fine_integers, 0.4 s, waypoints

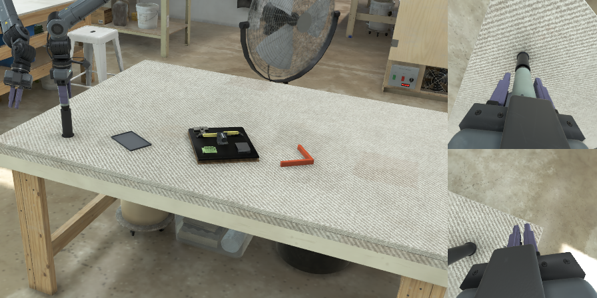R 472 -262 904, 58 0 -82, 28 -94 19, 11. L 391 -91 922, 0 2 -100, -98 -19 0, 50. Base. Camera 2140 722 1663, -89 -10 -45, -14 99 6
47164,-26160,90359,28578,5020,9055,1058,39142,-9095,92151,-24113,19988,190,4960,0,0,0

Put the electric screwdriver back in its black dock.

47121,-26142,90312,28583,5023,9051,1058,39212,-9206,96004,-24159,20028,140,7160,-7,2,0
